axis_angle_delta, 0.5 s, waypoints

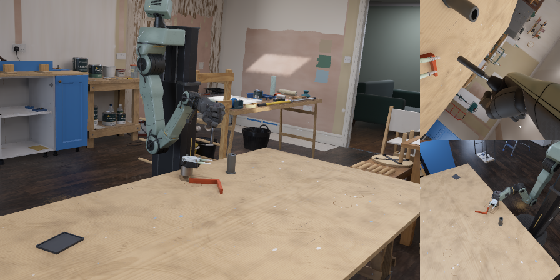R 203 519 273, 81 58 -8, -58 81 -11, 0, tips 44 74 124, 27 46 79, 7 46 79, -13 43 73. Base. Camera 1710 1706 615, -76 -61 -22, -63 77 7

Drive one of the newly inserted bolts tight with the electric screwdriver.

position: 7.6 -3.0 -1.2; rotation: -0.22 -0.03 -0.98 22.0; thumb: -0.1 0.3 -0.2; index: 0.0 1.0 -0.8; middle: 0.0 0.9 -0.6; ring: 0.0 0.8 -0.8
base: 0.0 0.0 0.0
